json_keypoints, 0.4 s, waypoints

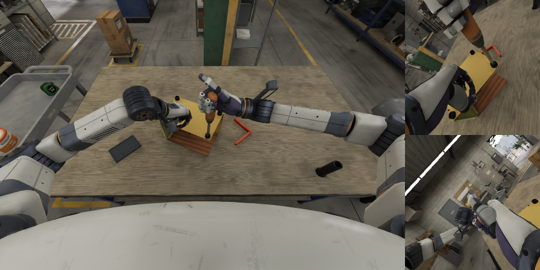R 404 16 414, -60 79 14, 80 58 15, 0, tips 66 95 79, 22 35 71, 5 30 64, -11 28 62, -28 41 73. L 456 80 241, 0 0 -100, -71 71 0, 0, tips 17 -42 107, 20 -52 108, 7 -45 66, -10 -42 59, -21 -41 53. Base. Head 0 58. Camera 118 0 719, 53 0 -85, 0 -100 0
{"right": {"points": [476.2, -78.3, 397.4, 396.5, 10.6, 412.4, 412.5, 22.3, 415.3], "thumb": [66.3, 94.6, 79.3], "index": [21.9, 34.7, 70.5], "middle": [4.7, 30.2, 64.5], "ring": [-10.8, 27.8, 61.9], "little": [-28.1, 41.1, 72.9]}, "left": {"points": [455.8, 80.1, 361.3, 449.2, 87.1, 241.3, 463.4, 72.9, 241.4], "thumb": [17.4, -42.0, 106.6], "index": [19.9, -51.7, 107.6], "middle": [6.6, -44.6, 66.1], "ring": [-9.9, -42.4, 59.0], "little": [-21.2, -40.6, 53.5]}, "base": [0.0, 0.0, 0.000], "head": [-0.001, 1.011]}

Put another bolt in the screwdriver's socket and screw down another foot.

{"right": {"points": [478.2, -78.1, 394.5, 398.5, 10.7, 410.9, 414.6, 22.3, 413.7], "thumb": [63.5, 96.1, 79.7], "index": [21.6, 36.4, 66.6], "middle": [4.8, 34.4, 58.1], "ring": [-11.3, 31.4, 57.4], "little": [-28.5, 41.6, 71.3]}, "left": {"points": [456.7, 80.5, 360.9, 450.0, 87.6, 240.8, 464.3, 73.2, 240.9], "thumb": [18.0, -46.4, 103.8], "index": [19.9, -48.7, 105.9], "middle": [6.6, -44.6, 66.2], "ring": [-9.9, -42.4, 58.9], "little": [-21.4, -40.6, 52.7]}}
